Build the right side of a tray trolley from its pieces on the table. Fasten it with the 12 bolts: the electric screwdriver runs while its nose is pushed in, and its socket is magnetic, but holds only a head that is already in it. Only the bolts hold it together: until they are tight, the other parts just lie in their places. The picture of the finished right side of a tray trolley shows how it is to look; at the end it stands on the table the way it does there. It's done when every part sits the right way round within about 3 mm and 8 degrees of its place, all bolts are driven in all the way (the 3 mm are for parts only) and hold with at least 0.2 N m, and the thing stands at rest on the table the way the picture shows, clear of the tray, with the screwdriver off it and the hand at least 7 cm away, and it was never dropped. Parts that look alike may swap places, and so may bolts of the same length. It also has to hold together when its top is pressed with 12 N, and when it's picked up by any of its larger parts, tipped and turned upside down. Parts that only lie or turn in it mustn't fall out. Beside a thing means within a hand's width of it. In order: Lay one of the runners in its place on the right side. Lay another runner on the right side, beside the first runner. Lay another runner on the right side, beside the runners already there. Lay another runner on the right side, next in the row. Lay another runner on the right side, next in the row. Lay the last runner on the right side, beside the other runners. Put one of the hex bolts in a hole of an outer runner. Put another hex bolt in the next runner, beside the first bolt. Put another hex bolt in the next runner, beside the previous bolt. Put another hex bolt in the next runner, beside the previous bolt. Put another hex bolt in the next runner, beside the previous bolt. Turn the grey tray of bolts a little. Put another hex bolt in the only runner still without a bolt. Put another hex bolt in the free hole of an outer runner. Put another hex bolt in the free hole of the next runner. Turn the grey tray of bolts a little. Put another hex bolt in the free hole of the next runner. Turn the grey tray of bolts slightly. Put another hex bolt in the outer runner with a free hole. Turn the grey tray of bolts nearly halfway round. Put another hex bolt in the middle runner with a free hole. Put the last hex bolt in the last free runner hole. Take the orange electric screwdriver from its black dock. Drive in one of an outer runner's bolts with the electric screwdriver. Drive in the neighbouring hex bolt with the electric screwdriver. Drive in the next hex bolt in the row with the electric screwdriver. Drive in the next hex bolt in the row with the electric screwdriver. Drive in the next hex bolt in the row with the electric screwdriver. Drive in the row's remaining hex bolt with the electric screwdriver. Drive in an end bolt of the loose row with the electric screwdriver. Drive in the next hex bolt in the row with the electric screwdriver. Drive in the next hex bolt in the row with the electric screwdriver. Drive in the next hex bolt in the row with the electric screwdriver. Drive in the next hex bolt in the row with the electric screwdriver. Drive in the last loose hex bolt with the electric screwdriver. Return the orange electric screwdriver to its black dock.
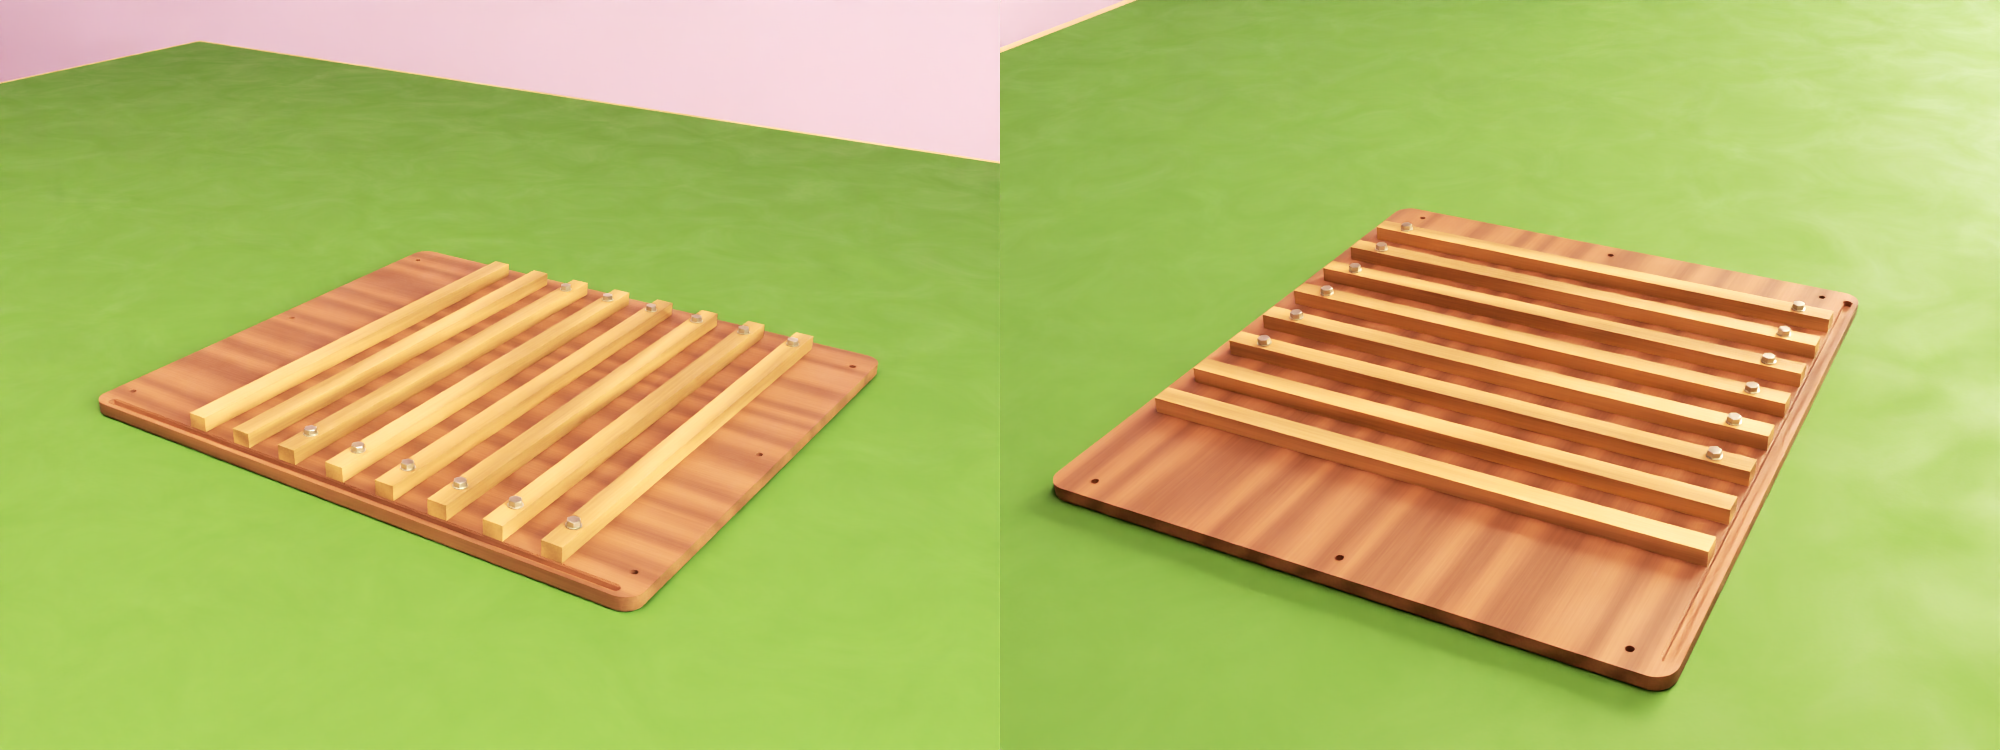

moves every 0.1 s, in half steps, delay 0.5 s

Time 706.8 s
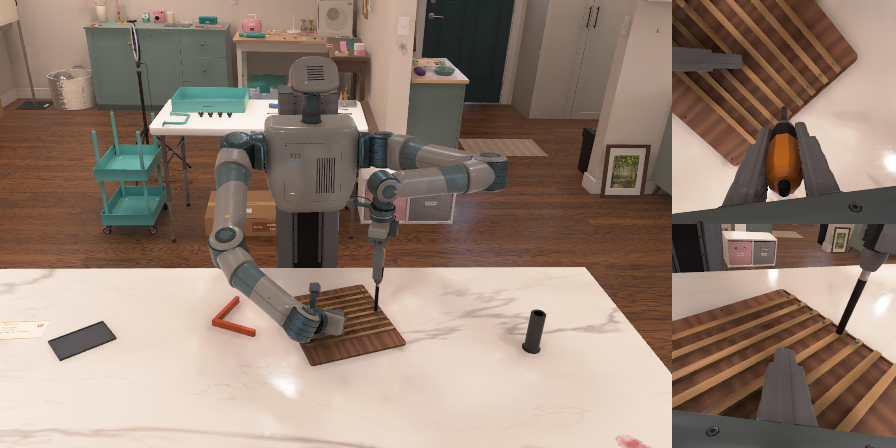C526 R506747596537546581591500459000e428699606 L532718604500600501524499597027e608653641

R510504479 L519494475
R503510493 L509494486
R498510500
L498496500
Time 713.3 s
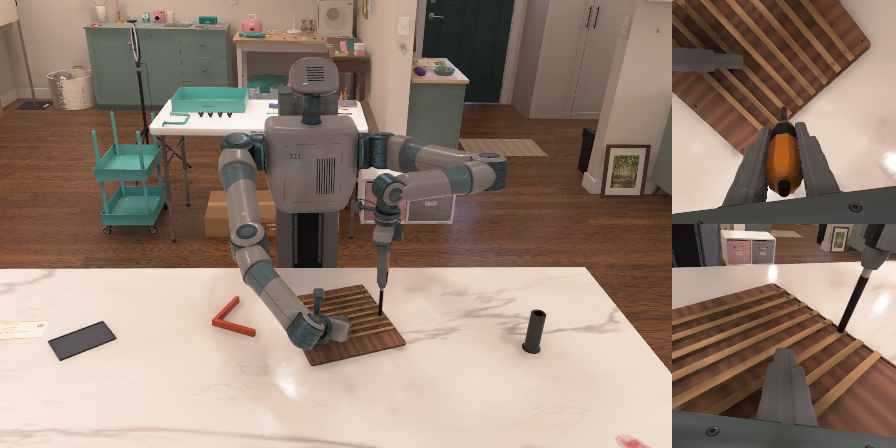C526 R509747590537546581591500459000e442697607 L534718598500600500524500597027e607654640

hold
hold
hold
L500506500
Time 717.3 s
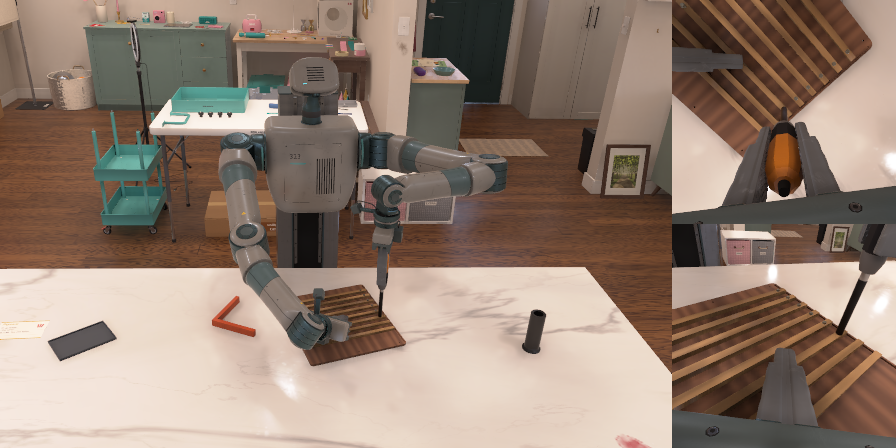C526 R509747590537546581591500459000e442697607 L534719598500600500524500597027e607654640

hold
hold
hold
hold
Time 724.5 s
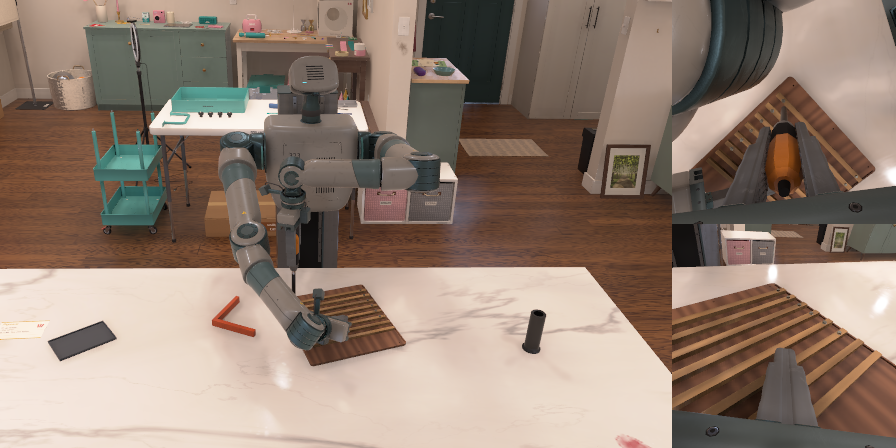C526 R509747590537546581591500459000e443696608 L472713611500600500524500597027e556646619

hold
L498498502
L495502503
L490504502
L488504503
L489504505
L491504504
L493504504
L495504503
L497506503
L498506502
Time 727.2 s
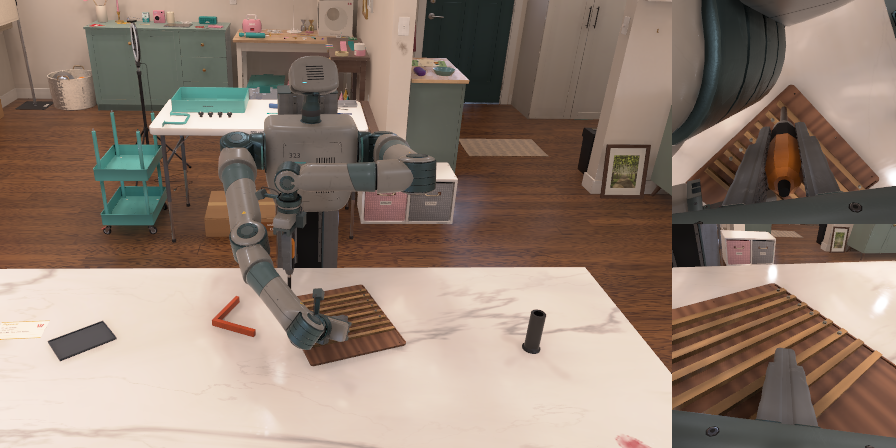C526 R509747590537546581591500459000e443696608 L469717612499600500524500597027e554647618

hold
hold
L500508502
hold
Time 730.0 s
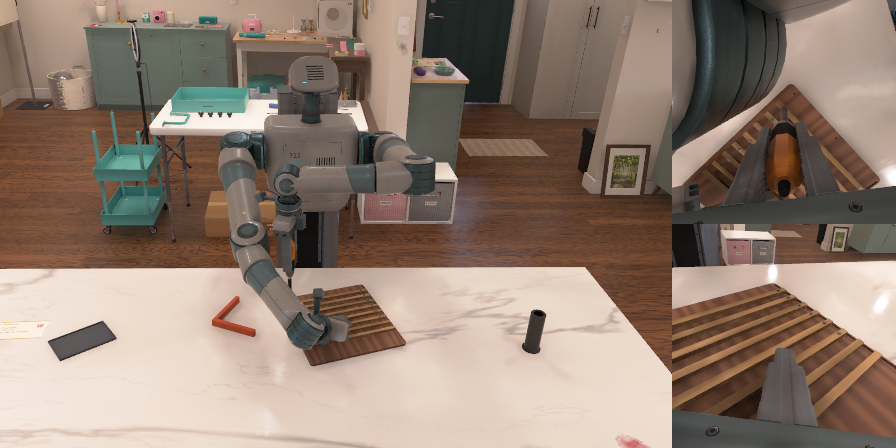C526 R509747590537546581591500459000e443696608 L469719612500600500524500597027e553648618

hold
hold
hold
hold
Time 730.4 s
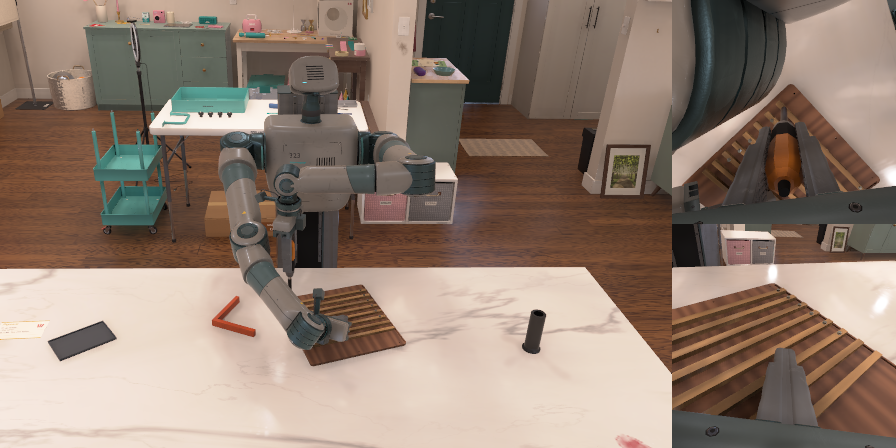C526 R509747590537546581591500459000e443696608 L469719612500600500524500597027e553648618

L500506500
hold
hold
L500506500
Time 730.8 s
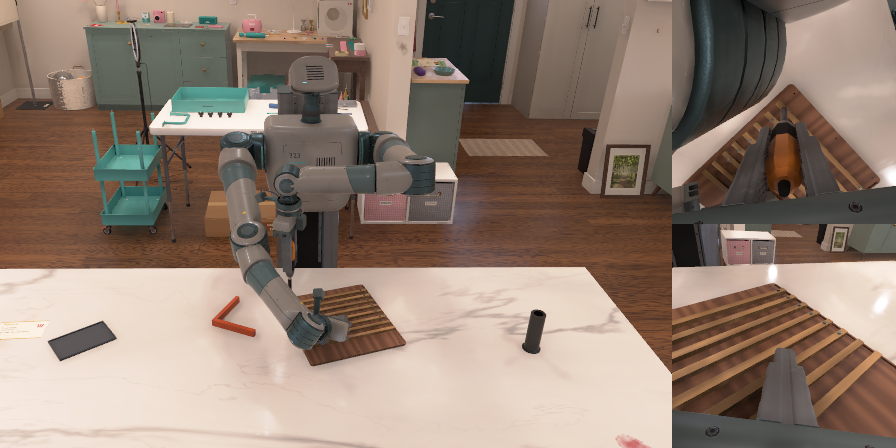C526 R509747590537546581591500459000e443696608 L469719612500600500524500597027e553648618

hold
hold
hold
hold
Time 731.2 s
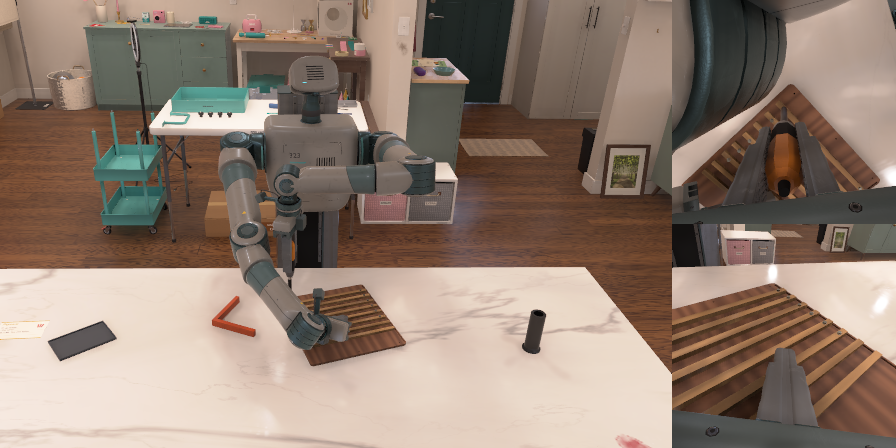C526 R509747590537546581591500459000e443696608 L469719612500600500524500597027e553648618

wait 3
L500502500
L500494500
L500486500
L500478500
L505472495
L509472488
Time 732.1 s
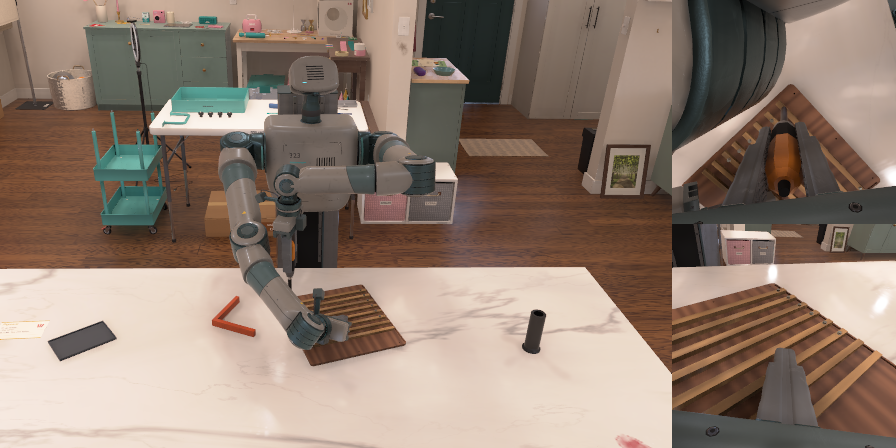C526 R509747590537546581591500459000e443696608 L469719612500600500524500597027e553648618

L519482477
L525488468
L525490468
L520492473
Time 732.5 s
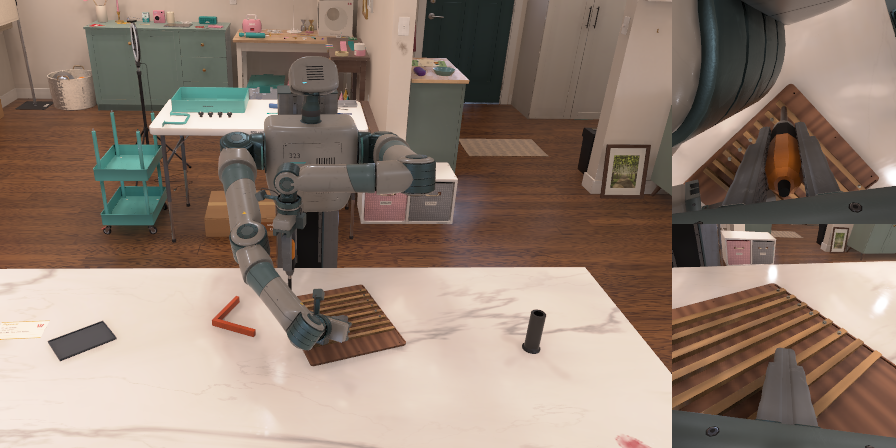C526 R509747590537546581591500459000e443696608 L469717611500600500524500597027e553647618

hold
hold
hold
hold
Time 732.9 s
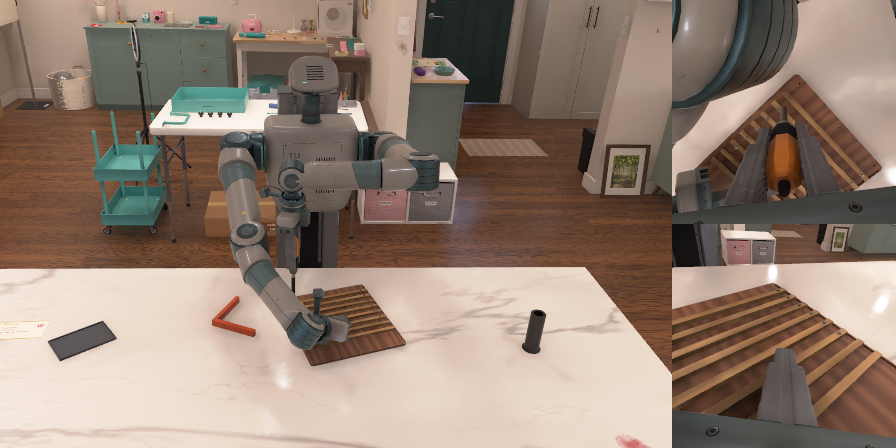C526 R509747590537546581591500459000e443696608 L473714607500600500524500597027e556646619

hold
hold
hold
hold
hold
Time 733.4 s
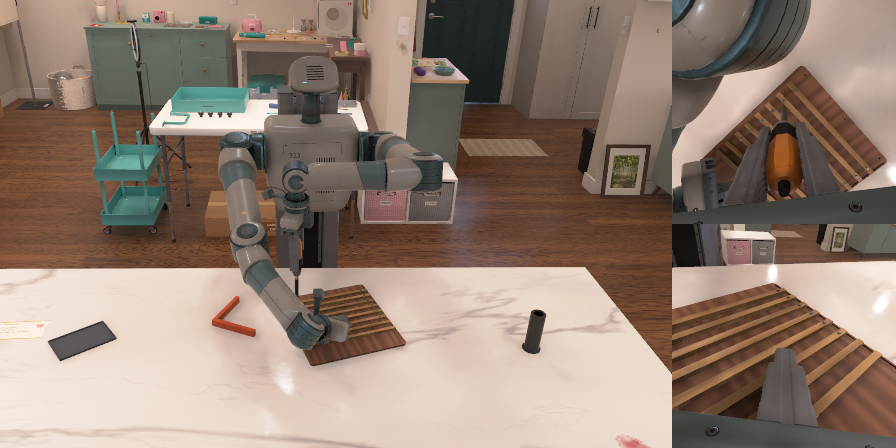C526 R509747590537546581591500459000e443696608 L475713604500600500524500597027e558646619

hold
hold
hold
hold
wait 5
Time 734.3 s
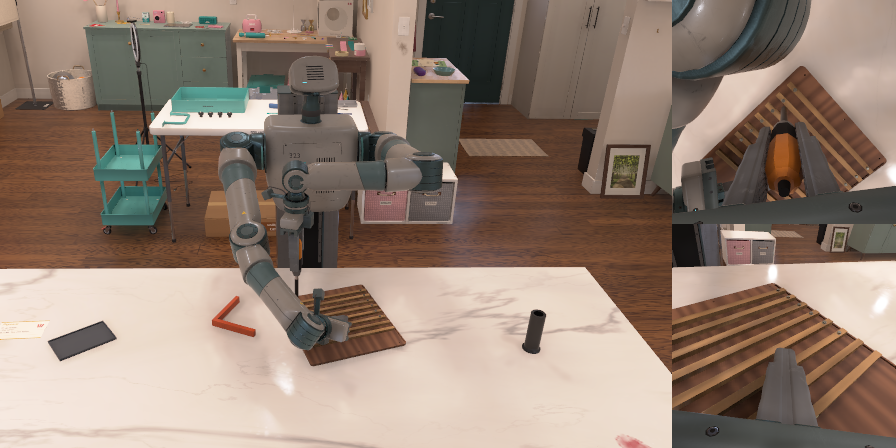C526 R509747590537546581591500459000e443696608 L475713604500600500524500597027e558646619

hold
hold
hold
hold
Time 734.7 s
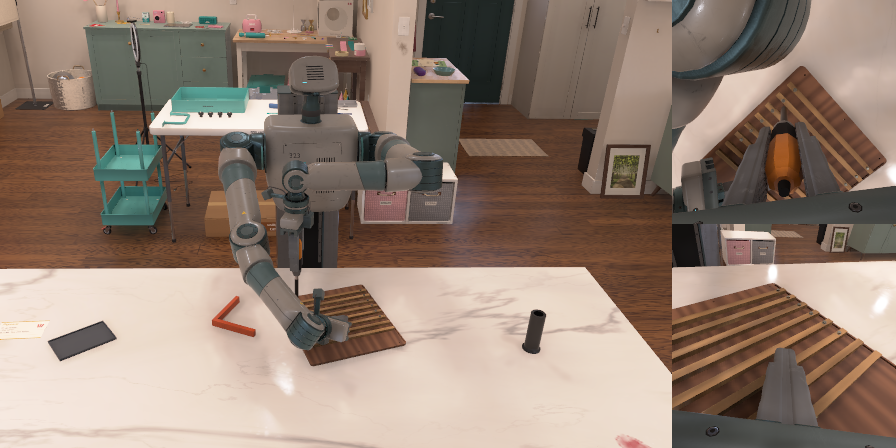C526 R509747590537546581591500459000e443696608 L475713604500600500524500597027e558646619

hold
hold
hold
hold
hold
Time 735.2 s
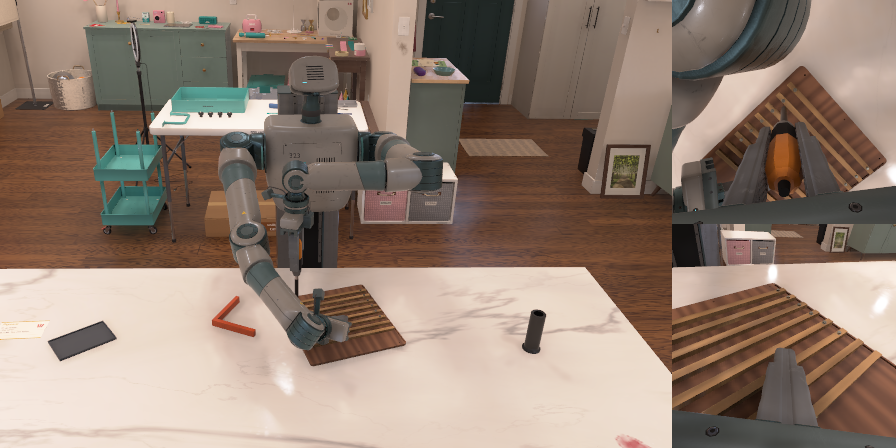C526 R509747590537546581591500459000e443696608 L475714604500600500524500597027e558646619

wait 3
L497500503
L493502504
L489504505
L489504505
L489504505
L491504504
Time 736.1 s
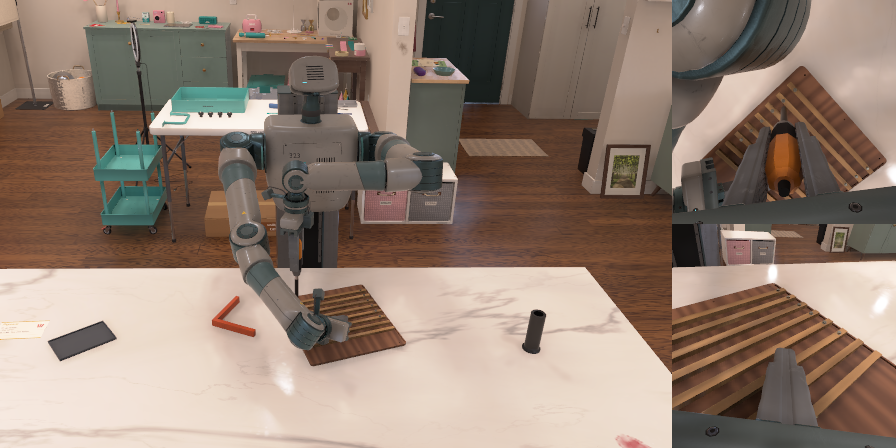C526 R509747590537546581591500459000e443696608 L475714604500600500524500597027e558646619

L493504504
L497504503
L500504502
L500504502
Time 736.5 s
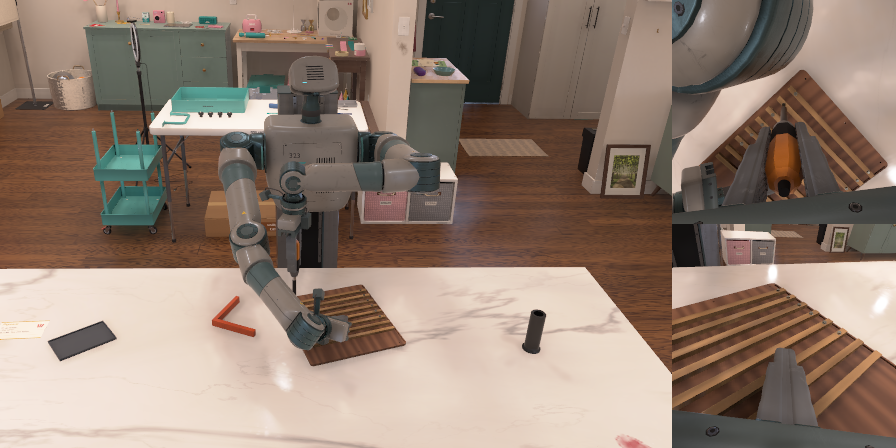C526 R509747590537546581591500459000e443696608 L473715605500600500524500597027e556646619

L500504502
hold
L500502500
L500504500
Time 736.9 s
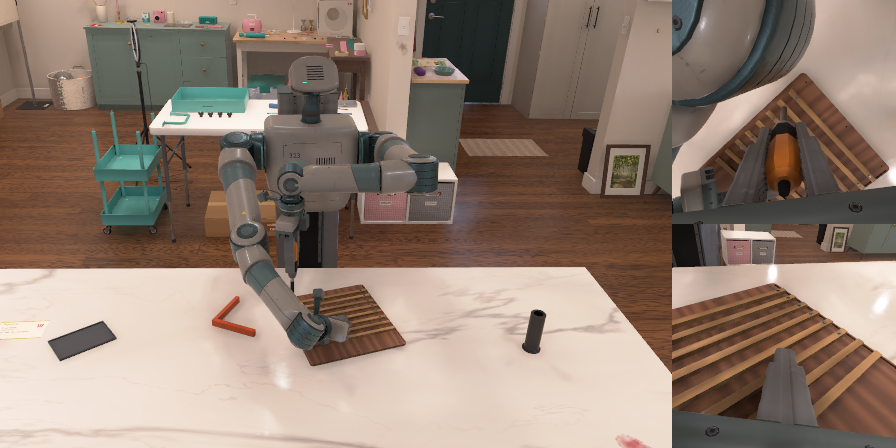C526 R509747590537546581591500459000e443696608 L472716605500600500524500597027e555647618

hold
L500506502
hold
L500506502500500500500
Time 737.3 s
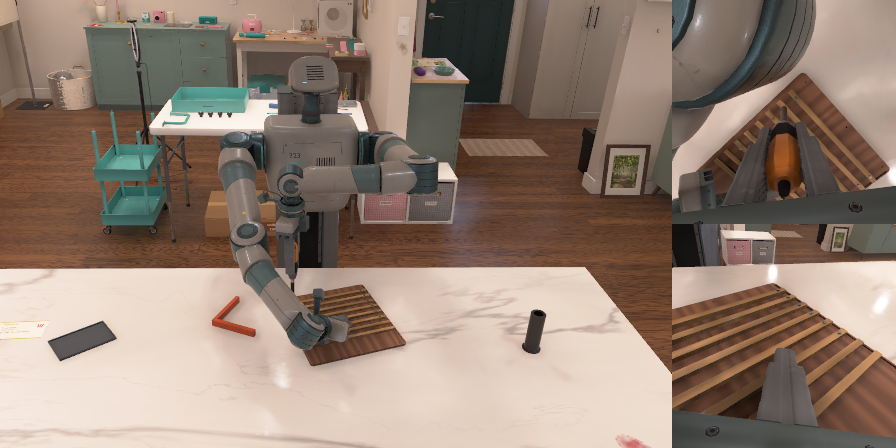C526 R509747590537546581591500459000e443696608 L472717605500600500524500597027e555648618

L500506502
L500508502
L500508502
L500510502
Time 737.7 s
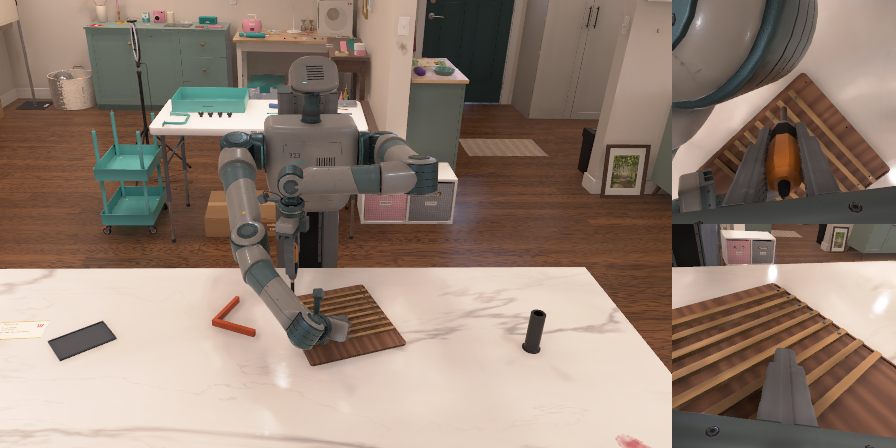C526 R509747590537546581591500459000e443696608 L472717605500600500524500597027e555648618

L500510500
hold
hold
L500508502
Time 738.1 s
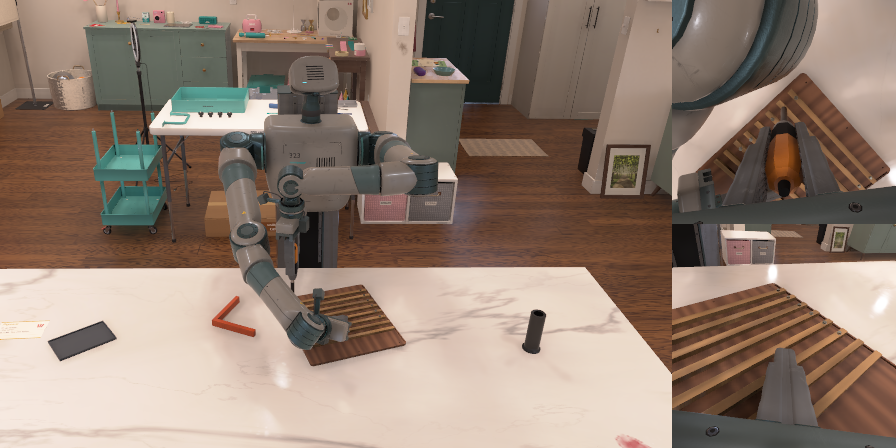C526 R509747590537546581591500459000e443696608 L472717605500600500524500597027e555648618

hold
L500508500
hold
L500508500
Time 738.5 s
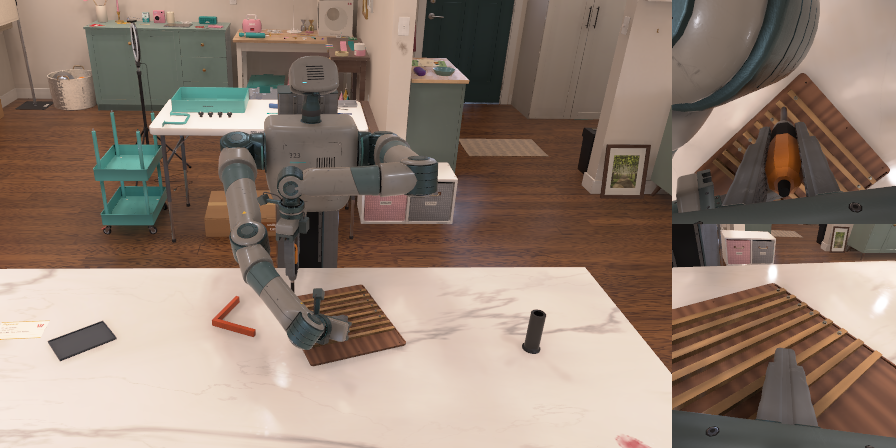C526 R509747590537546581591500459000e443696608 L472718605500600500524499597027e555649618

L500508500
hold
hold
hold
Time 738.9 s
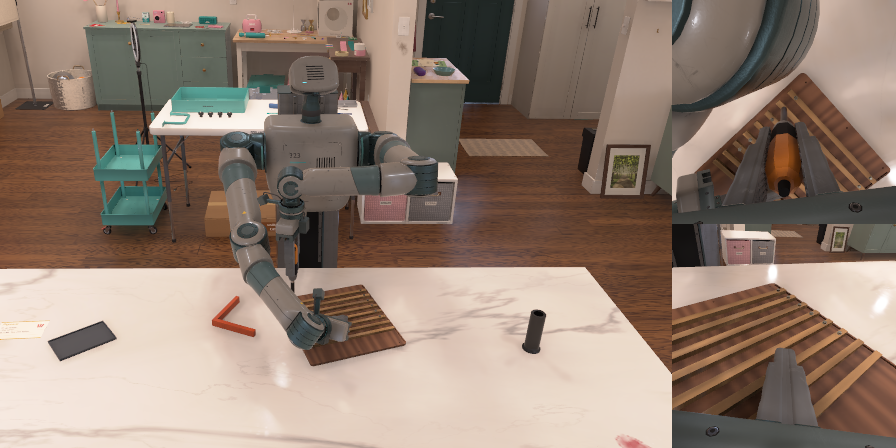C526 R509747590537546581591500459000e443696608 L472718605500600500524500597027e555649618

L500508502
hold
hold
hold
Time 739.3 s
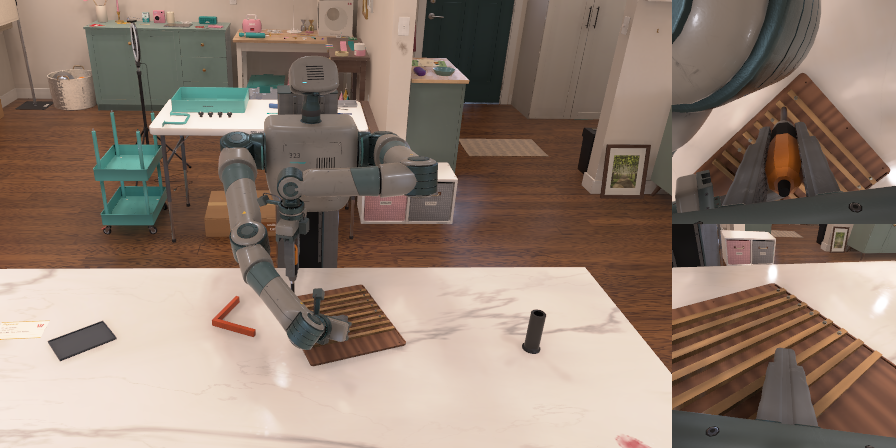C526 R509747590537546581591500459000e443696608 L472718605500600501524499597027e555649618

L500506500
hold
hold
hold
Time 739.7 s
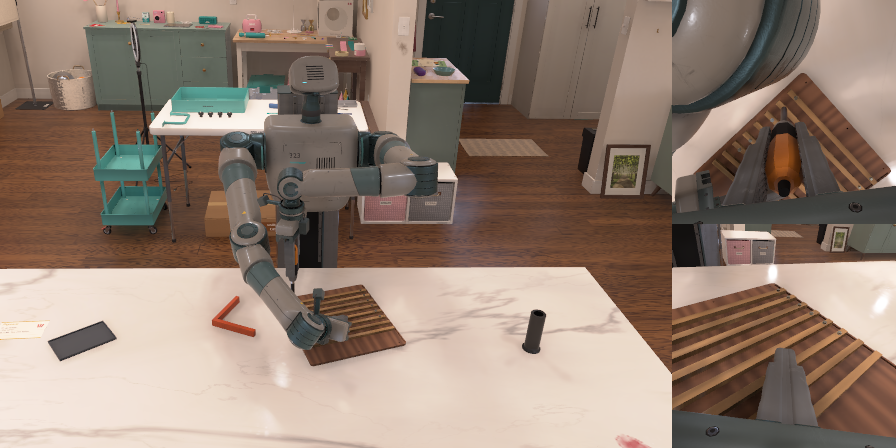C526 R509747590537546581591500459000e443696608 L472719605500600500524500597027e555649618

L500506500
hold
hold
hold
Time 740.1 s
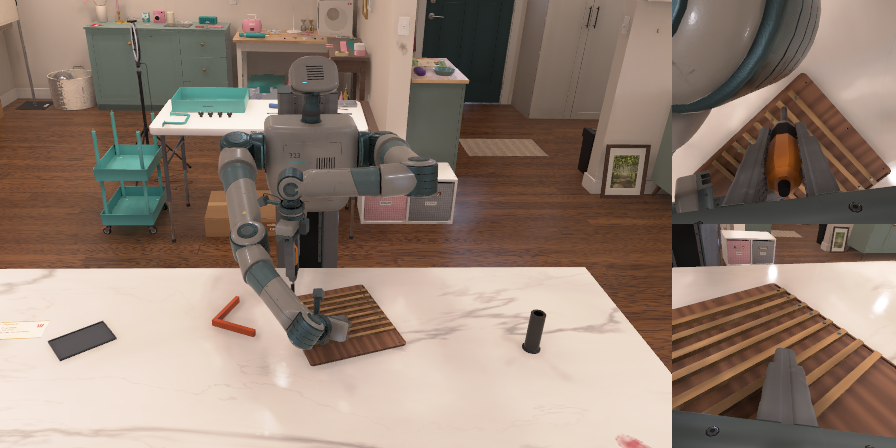C526 R509747590537546581591500459000e443696608 L472719605500600501524499597027e555649618

hold
L500506502
hold
hold
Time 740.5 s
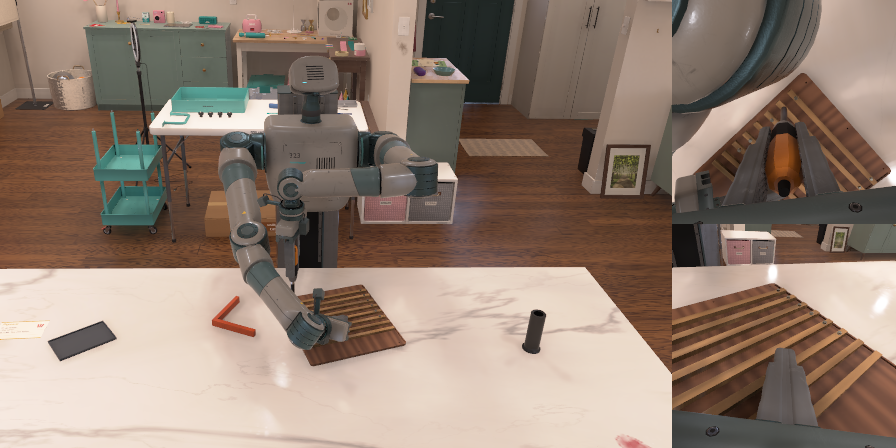C526 R509747590537546581591500459000e443696608 L472719605500600501524499597027e555649618

L500506500
hold
L500508500
hold
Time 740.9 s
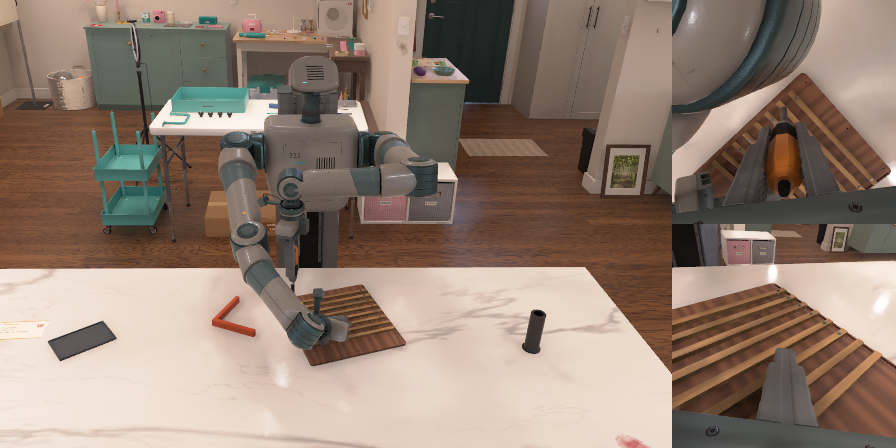C526 R509747590537546581591500459000e443696608 L472719605500600500524499597027e555649618

hold
hold
hold
hold
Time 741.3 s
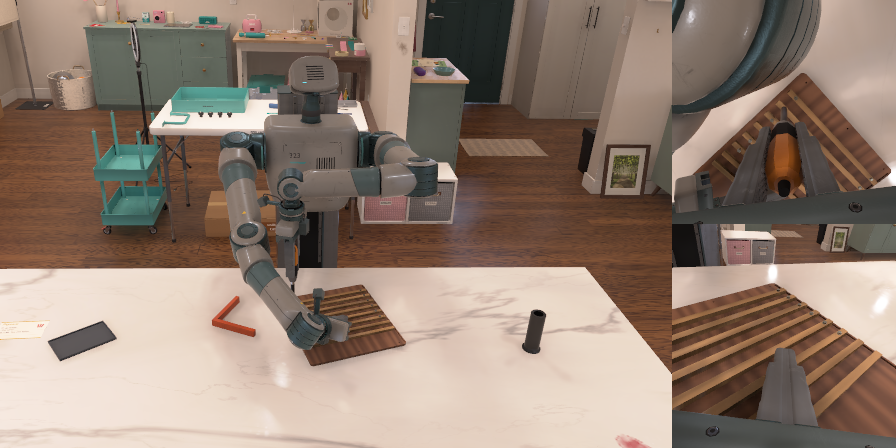C526 R509747590537546581591500459000e443696608 L472719605500600501524499597027e555649618

hold
hold
L500508500
hold
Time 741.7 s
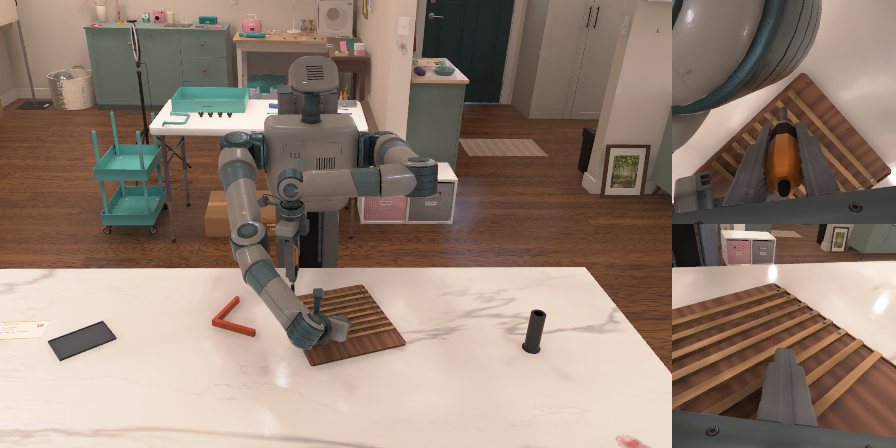C526 R509747590537546581591500459000e443696608 L472719605500600501524499597027e555649618

hold
L500506500
hold
hold
